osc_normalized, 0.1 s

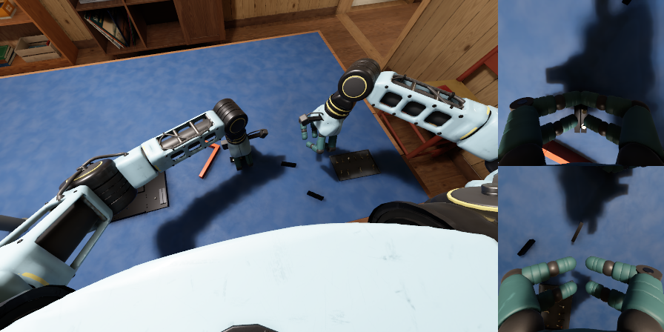R 386 -267 865, -2 21 -98, 100 9 0, 10, tips 19 -13 109, 19 13 109, -19 13 109, -19 -13 109. L 432 -67 772, 0 -12 -99, -100 0 0, 0, tips 19 5 108, 19 -6 108, -19 -12 110, -19 12 109. Base. Camera 114 -16 1360, 43 -10 -90, -22 -97 0

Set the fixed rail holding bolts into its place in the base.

[0.000, 0.000, 0.000, 0.000, 0.000, 0.000, 0.82, 0.000, 0.000, 0.000, 0.000, 0.000, 0.000, 0.000, 0.000, 0.000, 0.000, 0.000, 0.000, -0.007, 0.036, 0.055, 0.000, 0.000, 0.000, 1.00, 0.000, 0.000, 0.000, 0.000, 0.000, 0.000, 0.000, 0.000, 0.000, 0.000, 0.000, 0.000, 0.000, 0.000, 0.000]
